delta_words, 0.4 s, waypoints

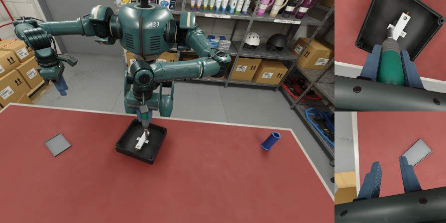R -419 420 523, -1 100 0, 28 0 -96, 30. L -66 464 416, 0 100 0, -100 0 8, 30. Base. Camera 677, 4 71 70, 100 -5 0

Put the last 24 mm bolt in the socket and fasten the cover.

R right 0 L down 9 tipaway 0 close 29 B500500500
